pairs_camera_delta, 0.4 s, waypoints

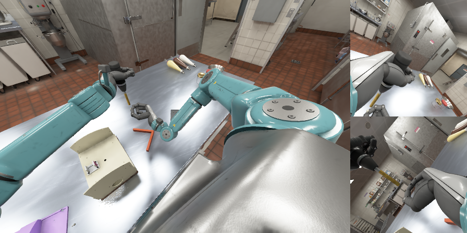R -218 -32 564, -98 -10 -14, -2 -76 65, 0, tips 18 40 106, 19 53 108, 7 45 64. L -178 -179 469, 62 -41 67, 76 51 -40, 0, tips 15 -43 123, 21 -48 125, 5 -40 122. Base. Head -48 48. Camera 612, 0 -66 -75

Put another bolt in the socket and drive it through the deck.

R: position x=+0 y=+0 z=+0 rotation rx=+0.0 ry=-0.2 rz=+0.2 thumb thumb_x=+1 thumb_y=+4 thumb_z=-2 index index_x=+1 index_y=-3 index_z=-1 middle middle_x=+0 middle_y=+0 middle_z=+1 | L: position x=+0 y=+0 z=-1 rotation rx=-0.2 ry=-0.1 rz=+0.2 thumb thumb_x=+12 thumb_y=-32 thumb_z=-18 index index_x=-4 index_y=+34 index_z=-24 middle middle_x=+1 middle_y=+7 middle_z=-6 | base forward=+0 left=+0 turn_left=+0.0
